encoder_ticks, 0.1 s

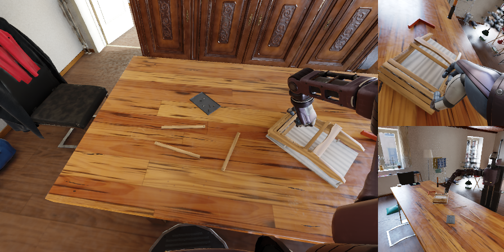R joints 93 52 -124 65 84 -78 163, 511 -462 137, 34 -4 -94, -75 -62 -24, 24, tips 14 14 90, 13 65 92, 6 36 62, -9 34 55, -18 33 50. Torso joints 696. Base. Head -4 53. Camera 125 -7 649, 60 -4 -80, -7 -100 0
3103,2641,637,2789,3001,1163,3903,24,14,14,90,13,65,92,6,36,62,-9,34,55,-18,33,50,696,0,0,2048,2003,2652

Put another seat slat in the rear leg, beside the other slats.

3103,2641,637,2789,3001,1163,3902,24,14,14,90,13,64,92,6,36,63,-9,34,55,-18,33,49,696,-3,-19,2050,2002,2652
